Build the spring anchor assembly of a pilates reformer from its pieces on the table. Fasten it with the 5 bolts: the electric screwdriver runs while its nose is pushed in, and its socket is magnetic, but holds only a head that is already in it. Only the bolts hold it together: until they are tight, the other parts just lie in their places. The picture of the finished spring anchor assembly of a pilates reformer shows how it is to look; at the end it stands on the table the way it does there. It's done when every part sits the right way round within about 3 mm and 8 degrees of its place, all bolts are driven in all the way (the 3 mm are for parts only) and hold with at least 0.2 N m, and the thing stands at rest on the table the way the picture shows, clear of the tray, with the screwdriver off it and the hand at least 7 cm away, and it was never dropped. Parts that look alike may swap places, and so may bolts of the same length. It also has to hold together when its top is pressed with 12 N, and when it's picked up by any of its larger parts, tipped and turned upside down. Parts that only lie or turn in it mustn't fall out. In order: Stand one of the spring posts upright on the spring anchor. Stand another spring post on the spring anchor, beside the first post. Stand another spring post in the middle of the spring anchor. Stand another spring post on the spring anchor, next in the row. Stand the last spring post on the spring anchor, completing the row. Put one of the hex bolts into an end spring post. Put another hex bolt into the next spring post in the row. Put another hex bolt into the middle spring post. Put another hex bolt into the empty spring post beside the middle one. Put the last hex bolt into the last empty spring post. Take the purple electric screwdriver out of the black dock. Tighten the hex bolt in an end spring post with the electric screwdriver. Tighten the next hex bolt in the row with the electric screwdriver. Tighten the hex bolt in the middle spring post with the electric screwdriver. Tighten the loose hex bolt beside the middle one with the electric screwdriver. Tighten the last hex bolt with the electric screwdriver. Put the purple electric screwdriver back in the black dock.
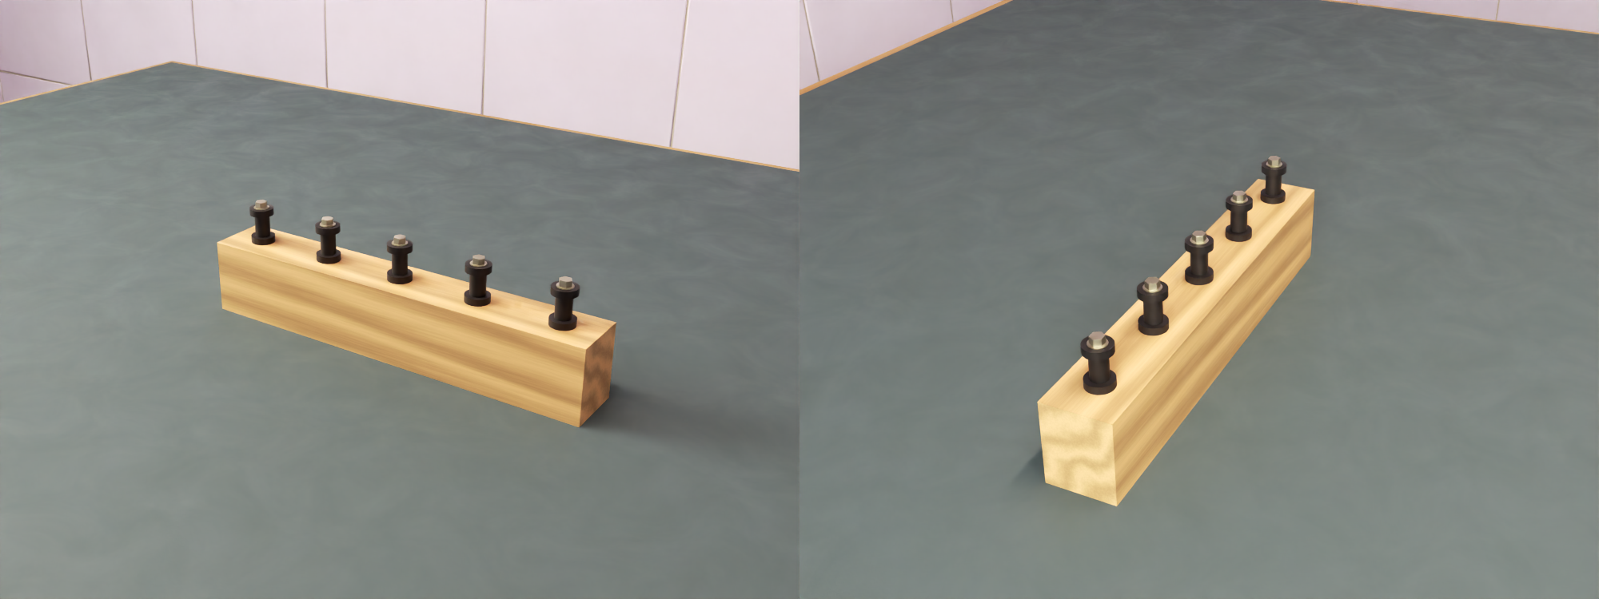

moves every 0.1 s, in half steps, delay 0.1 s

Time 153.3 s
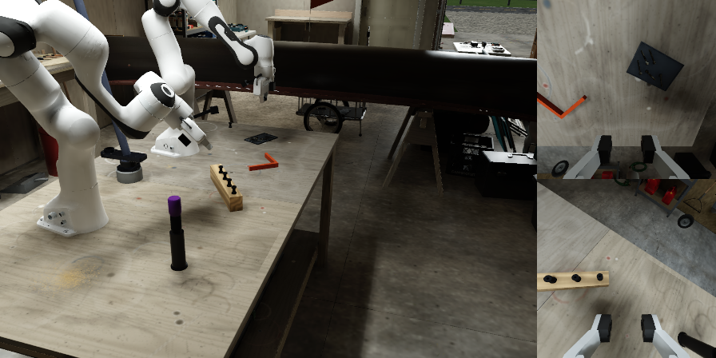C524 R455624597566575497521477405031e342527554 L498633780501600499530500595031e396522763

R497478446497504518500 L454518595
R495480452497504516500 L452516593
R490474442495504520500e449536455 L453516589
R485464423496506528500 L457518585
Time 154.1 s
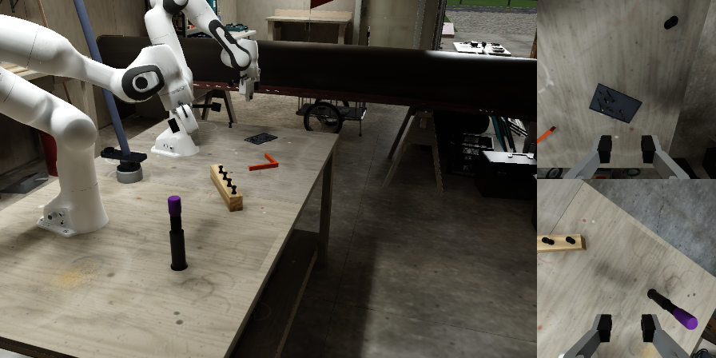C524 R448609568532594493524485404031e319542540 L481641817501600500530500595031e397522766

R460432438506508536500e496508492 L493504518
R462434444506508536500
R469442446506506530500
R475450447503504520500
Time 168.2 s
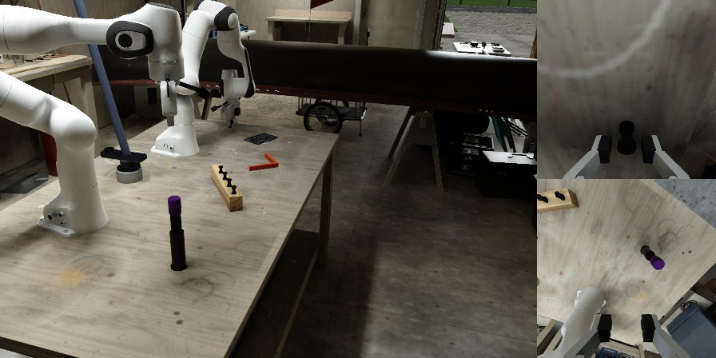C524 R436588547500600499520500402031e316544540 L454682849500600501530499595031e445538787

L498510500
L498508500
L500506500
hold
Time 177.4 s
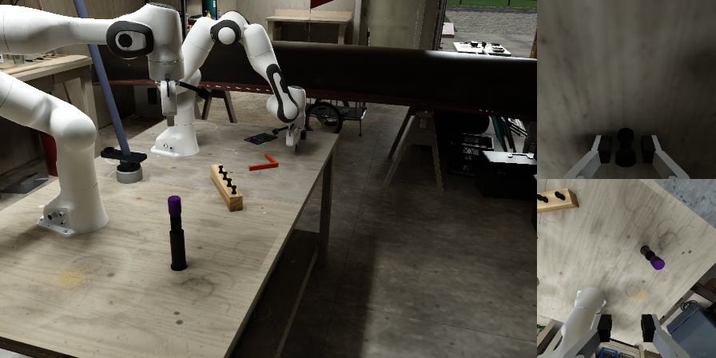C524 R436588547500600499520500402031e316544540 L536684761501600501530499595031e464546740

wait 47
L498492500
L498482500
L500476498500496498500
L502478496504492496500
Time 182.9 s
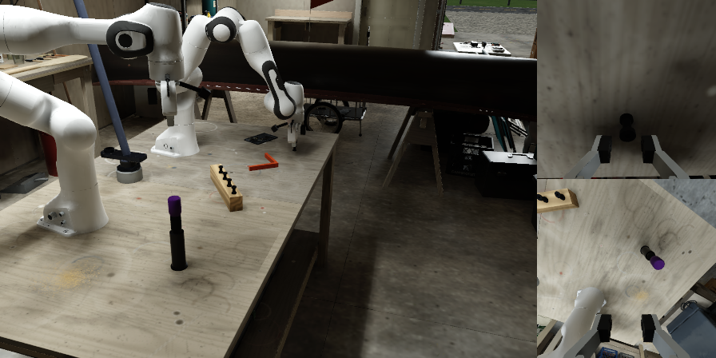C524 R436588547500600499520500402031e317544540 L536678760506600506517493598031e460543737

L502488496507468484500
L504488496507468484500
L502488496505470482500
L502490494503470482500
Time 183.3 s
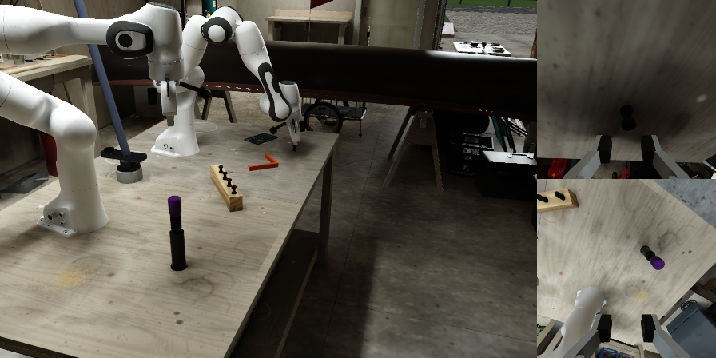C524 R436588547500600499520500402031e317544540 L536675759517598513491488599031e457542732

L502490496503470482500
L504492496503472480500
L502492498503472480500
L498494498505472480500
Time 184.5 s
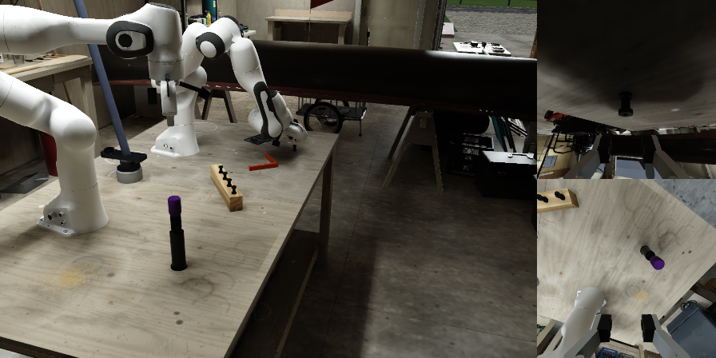C524 R436588547500600499520499402031e316544540 L536673761543581540433500574031e455552714

L500518500
hold
hold
hold
hold
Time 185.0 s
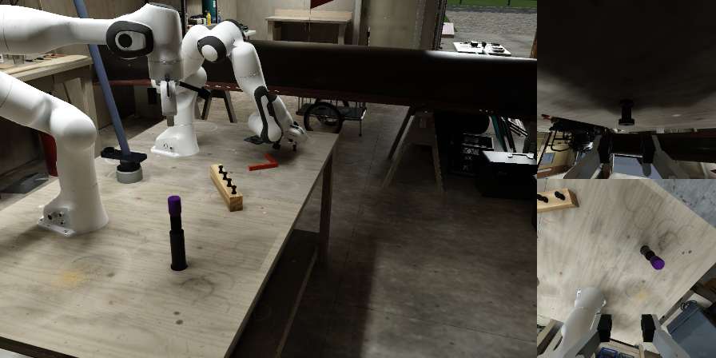C524 R436588547500600499520500402031e316544540 L536675761543580541432499573031e457555712

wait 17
L500504500
L500512500
L500518500
L500520500
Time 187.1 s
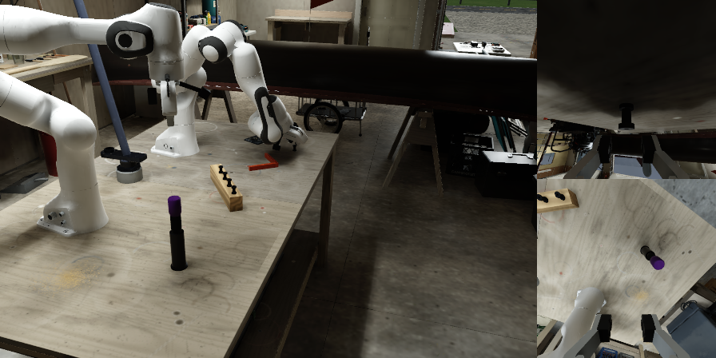C524 R436588547500600499520500402031e316544540 L536677761543581541432499573031e458556713

L500518500
L500516500
L500512500
L500508498
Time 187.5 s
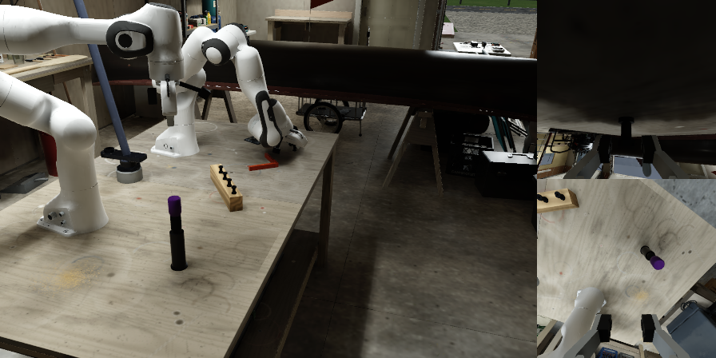C524 R436588547500600499520500402031e316544540 L536681761543580541432499573031e461558714

L500504500
hold
hold
hold
L500500500500500500469
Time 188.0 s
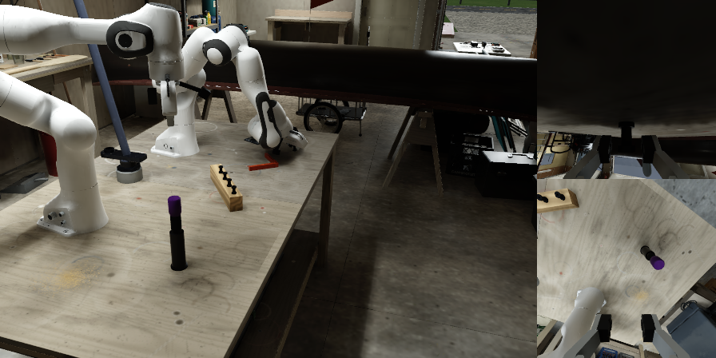C524 R436588547500600499520500402031e316544540 L536682761543580541432499573031e462559714

hold
hold
hold
hold
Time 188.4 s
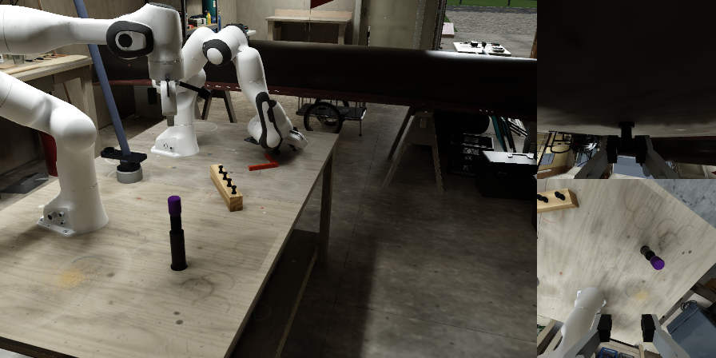C524 R436588547500600499520500402031e316544540 L536682761543580541432499573017e462559714

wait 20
L500498500498500500500
L500496498496500502500
L500492498494500506500
L500494500489500513500
L500494500483500519500
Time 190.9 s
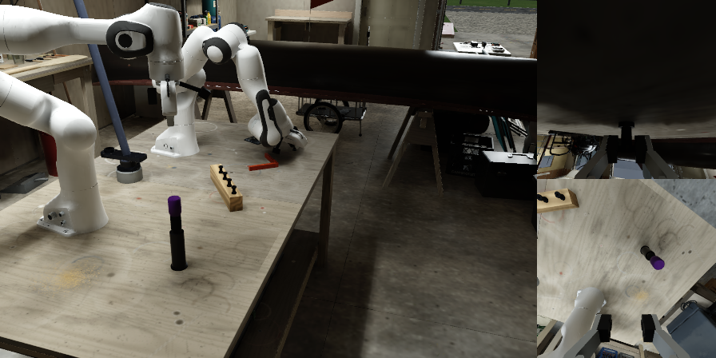C524 R436588547500600499520500402031e316544540 L536681760542582539432500573017e461557715

L498494500479500523500
L498492498476500526500e485468521
L496494498474500528500
L498494496474498528500
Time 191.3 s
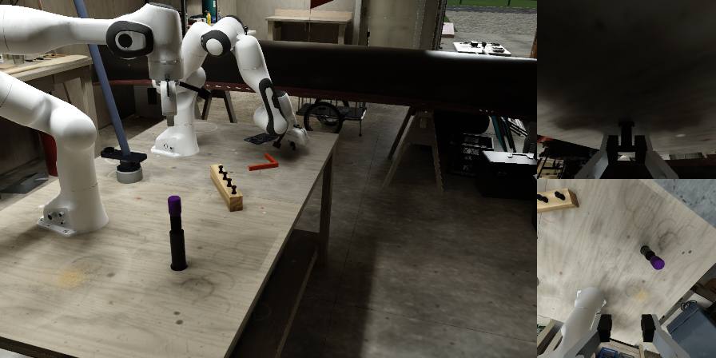C524 R436588547500600499520500402031e316544540 L536680760527593526432499574017e459551720

L498496498474498530500
L498496500474500528500
L498496500474500528500
L498498498474500528500
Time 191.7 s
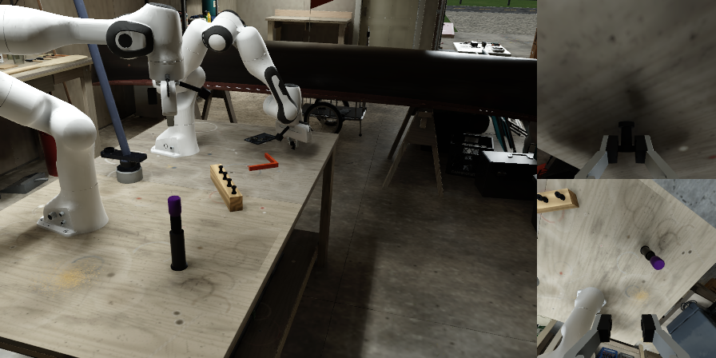C524 R436588547500600499520500402031e316544540 L535680760507600507432499573017e459547726

L498498500474500528500
L498500500474500528500
L500502500472500528500
L500506500472500528500
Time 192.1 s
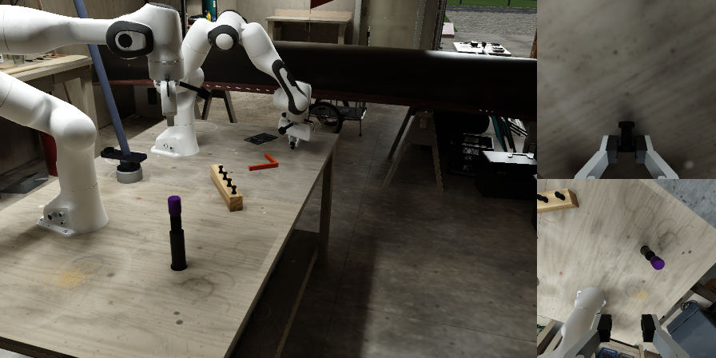C524 R436588547500600499520500402031e316544540 L535680759486598488432499574017e463548732

L500504502474498528500
L500506500474498528500
L500508502474500528500
L500510502474500528500
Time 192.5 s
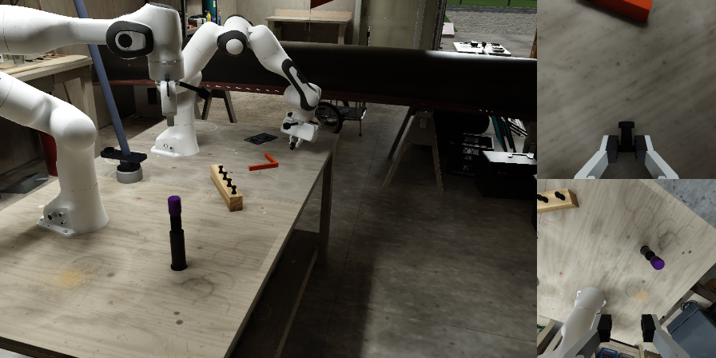C524 R436588547500600499520500402031e316544540 L535680759466589470432500574017e470554739

L502508500474500528500
L500506500476498526500
L500506500479498521500
L502506500483500517500
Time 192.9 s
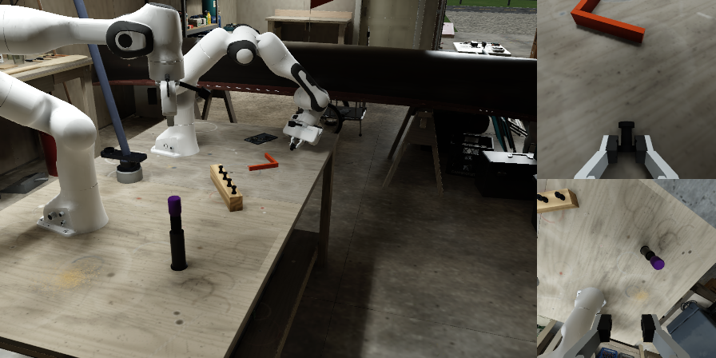C524 R436588547500600499520499402031e316544540 L534682759450574455433499574017e478564747

L502506500487500513500
L500502502493498508500
L500500502
hold
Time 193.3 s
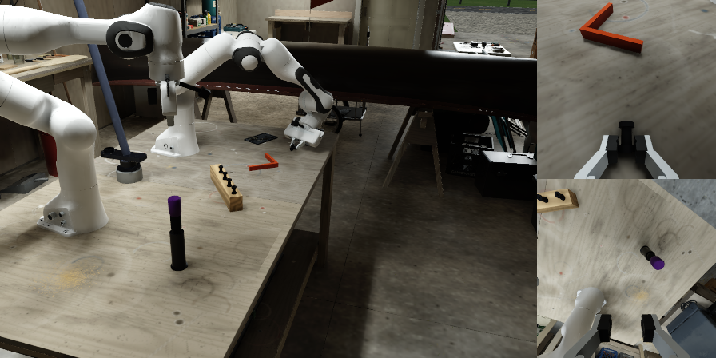C524 R436588547500600499520500402031e316544540 L535682759443564448432500574017e481570752

hold
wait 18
L500502500
L500504502
L500506502
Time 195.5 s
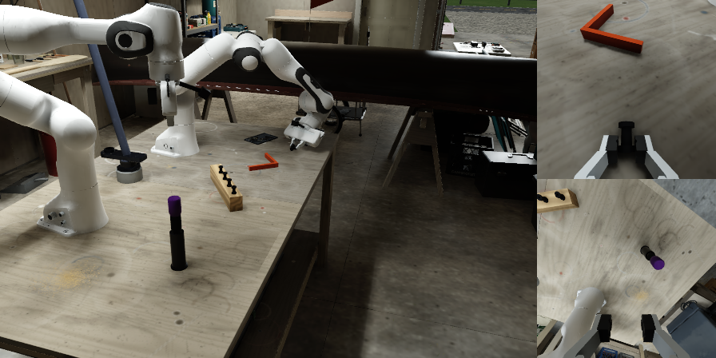C524 R436588547500600499520500402031e316544540 L535682759443563448432500573017e482571752

L500504502500500500515
L500502500500500500514
hold
hold
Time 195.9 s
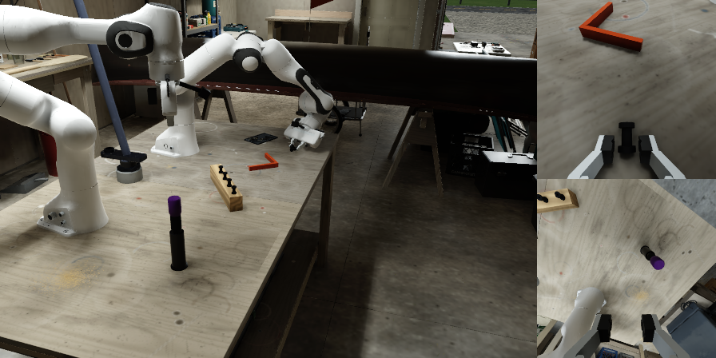C524 R436588547500600499520500402031e316544540 L535683760443563448432499573032e482571752

L500498500500500498500
L500496498502500496500
L500494498507500492500
L498498498511500487500
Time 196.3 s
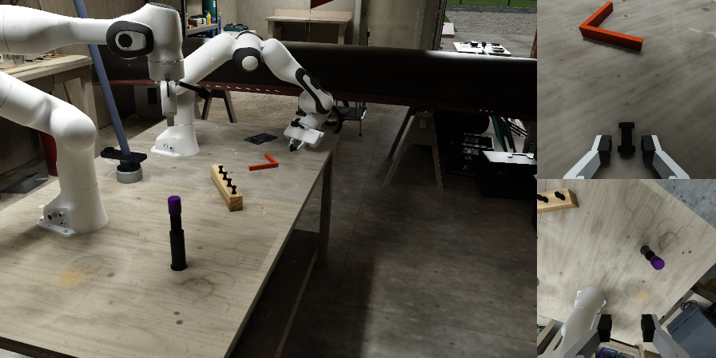C524 R436588547500600499520500402031e316544540 L535683759444564448432500573031e481570752

L498500498515500483500
L498500498521500479500
L498500494525502476500
L498500496524502474500
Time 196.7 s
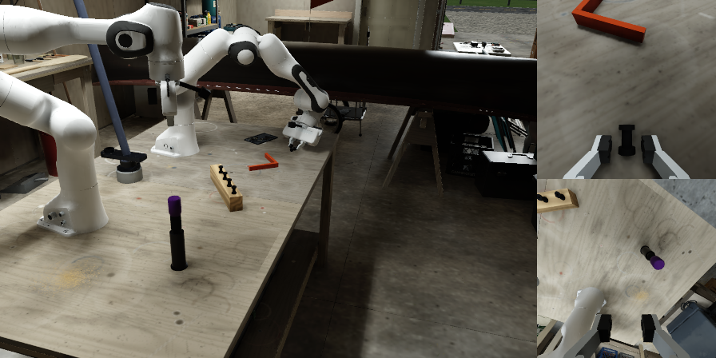C524 R436588547500600499520500402031e316544540 L534683759453576456432500573031e477563746

L496500496524500474500e465460458
L498500498526500472500
L498502498526500472500
L498500498526500472500
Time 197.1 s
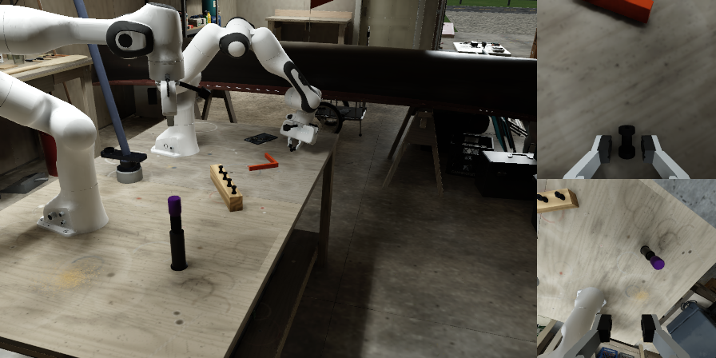C524 R436588547499600499520500402031e317544540 L534683759469590471432500573031e470554738

L498500496524500474500
L498502496524502474500
L498502500526500474500
L498502496526500472500
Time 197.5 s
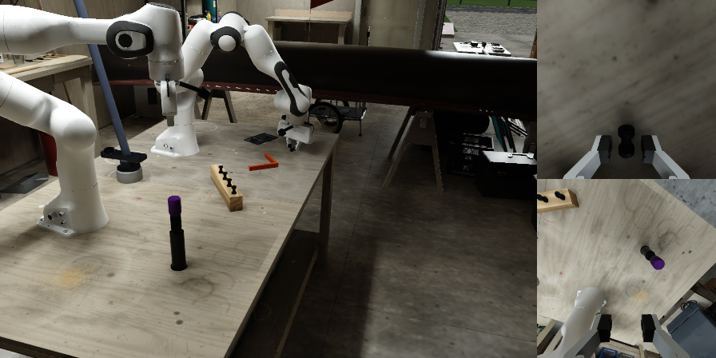C524 R436588547499600499520500402031e316544540 L533683759487598488432500573031e464549732

L500500496524500472500
L498500498524500474500
L498500498523500479500
L496502498519500483500
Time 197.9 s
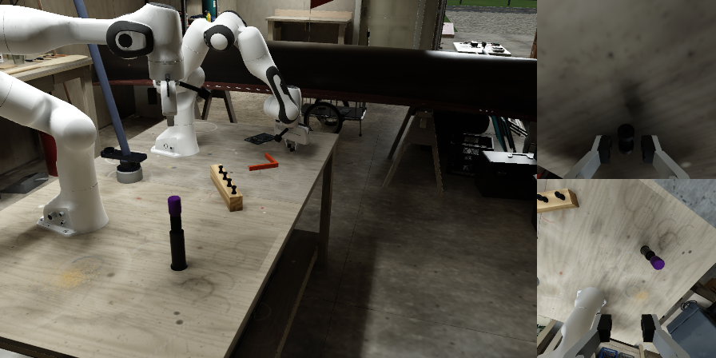C524 R436588547500600499520500402031e316544540 L533682758507600506432500573031e459548726

L496502498515500485500
L498500498511502489500
L498500496
L500500498502500498500
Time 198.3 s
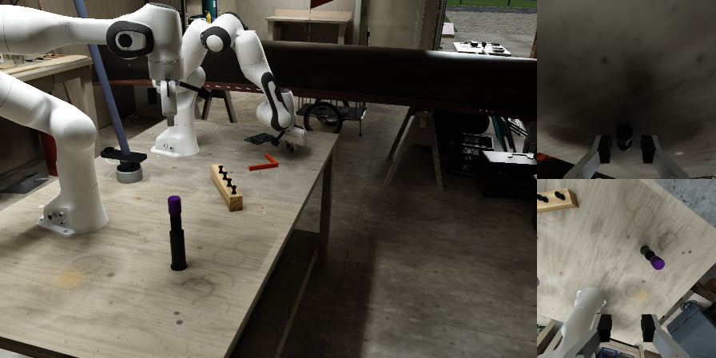C524 R436588547500600499520500402031e316544540 L532682758518597517432500573031e458549722

hold
hold
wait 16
L500502500
L500508500
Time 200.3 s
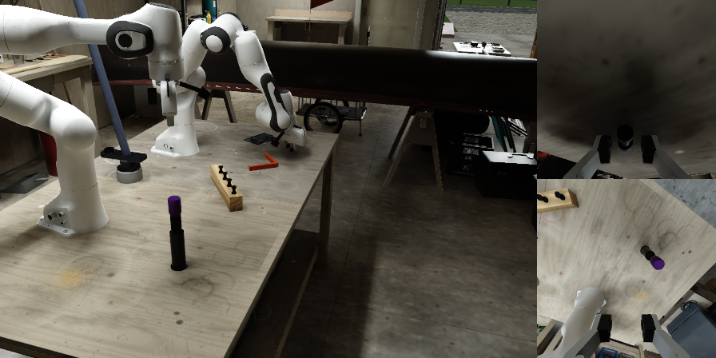C524 R436588547500600499520500402031e316544540 L532682758519596518432500573031e458549722

L502512500500498500500
L502512500
L500508498
hold
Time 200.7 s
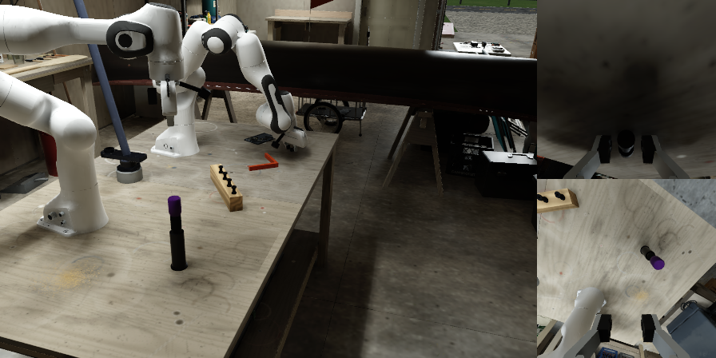C524 R436588547500600499520500402031e316544540 L532684758519596518431500573031e460551722

L500502500
L500500500500500500469
L500500500
hold
hold
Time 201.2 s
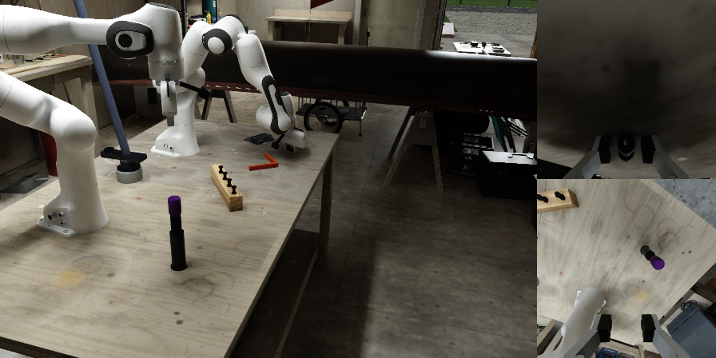C524 R436588547500600499520500402031e316544540 L532685758519596518431500573024e460551722

hold
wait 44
L500496500
L500486500
L498476496
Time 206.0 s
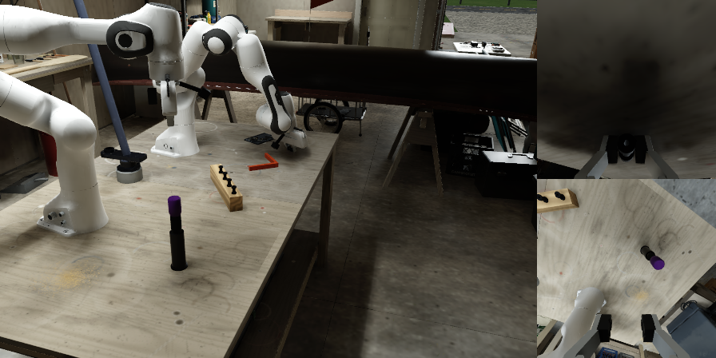C524 R436588547500600499520500402031e316544540 L532685758519596518431500573017e460551722

L491472489
L485472479496502502500
L472478462491502509500
L463482448483502513500
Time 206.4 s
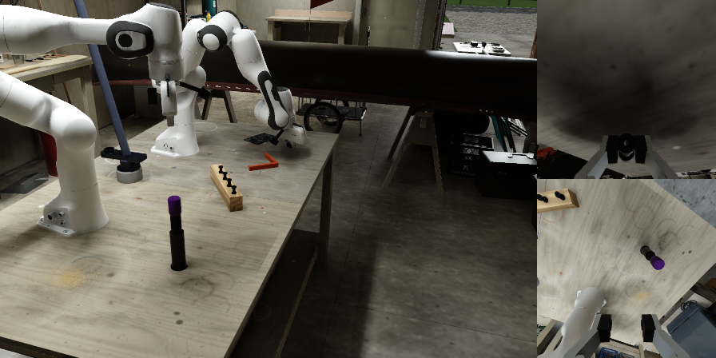C524 R436588547500600499520500402031e317544540 L530679755519597517432500573017e455546721

L456484441477504519500e463464516
L452482441473504524500
L448484437471504524500
L446486435472504526500
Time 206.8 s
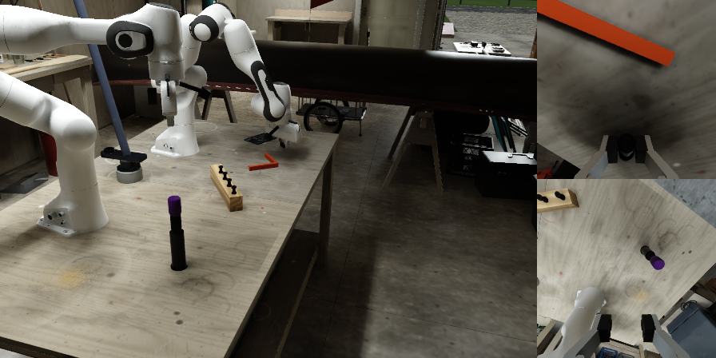C524 R436588547499600499520500402031e317544540 L521675743506600502433503574017e447539724

L448488433472504528500
L450486431472502528500
L448482431472502528500
L444480433472504528500
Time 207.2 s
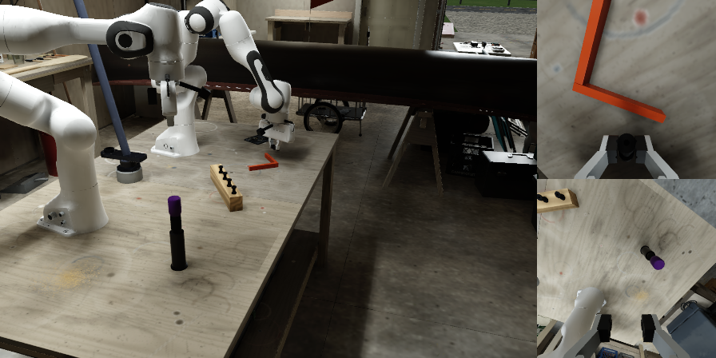C524 R436588547500600499520500402031e316544540 L510673728487597481434506575017e442533730

L442482433472504528500
L442484433474502530500
L440484432474502530500
L438482434474504530500
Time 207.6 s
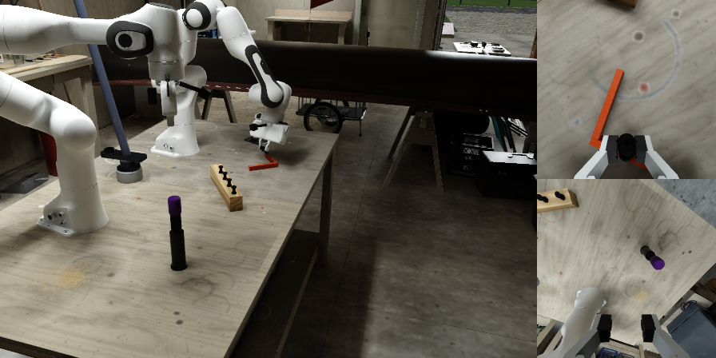C524 R436588547500600499520500402031e316544540 L497669714468587463434507575017e440531734

L436482438476504532500
L436482442476502532500
L436484442476502532500e509510481
L436486442478504533500
